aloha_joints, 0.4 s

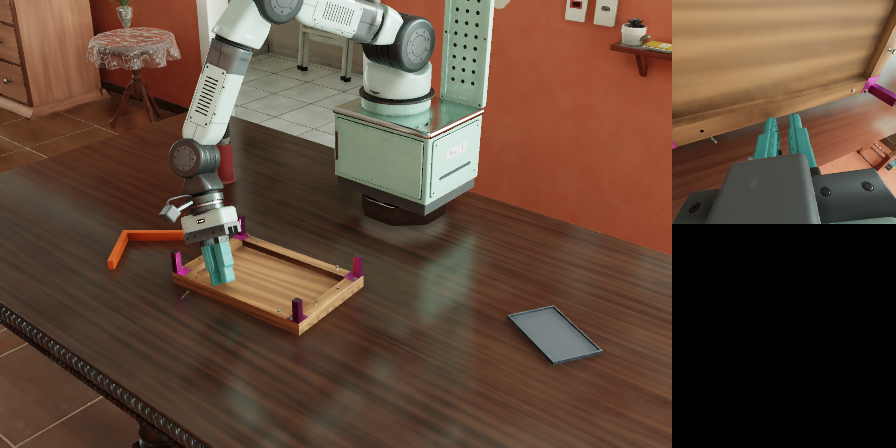R joints 7 60 -4 95 65 36 98, 537 -14 53, 18 45 -87, -31 87 39, 14. Camera 1365 983 815, -67 -58 -46, -65 76 0
[0.117, 1.055, -0.073, 1.664, 1.143, 0.622, 1.703, 0.15]

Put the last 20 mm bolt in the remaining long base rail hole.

[-0.093, 1.110, -0.342, 1.499, 0.877, 0.750, 2.103, 0.15]
